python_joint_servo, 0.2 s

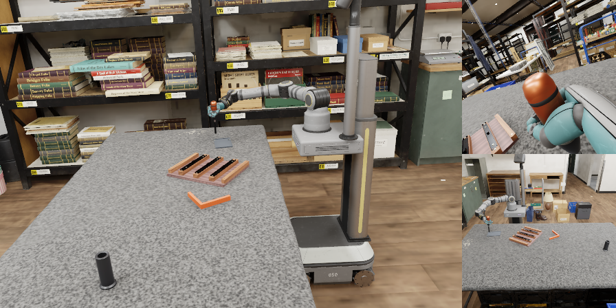R joints 68 88 80 62 -10 55 -10, 602 -126 173, 3 93 -37, 100 -4 -1, 0, tips 13 33 102, 17 38 103, 3 35 101. Torso joints 501. Base. Camera 463 1945 743, 2 -93 -36, -100 0 -6
arm.servo_j([1.194, 1.531, 1.402, 1.084, -0.166, 0.961, -0.179])
arm.gripper.move(0.000)
arm.move_thumb(0.013, 0.033, 0.102)
arm.move_index(0.017, 0.038, 0.103)
arm.move_middle(0.003, 0.035, 0.101)
torso.move(0.501)
base.move(0.000, 0.000, 0.000)

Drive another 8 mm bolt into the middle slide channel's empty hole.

arm.servo_j([1.191, 1.542, 1.396, 1.077, -0.169, 0.963, -0.191])
arm.move_thumb(0.019, 0.052, 0.094)
arm.move_index(0.015, 0.019, 0.091)
arm.move_middle(0.004, 0.034, 0.100)
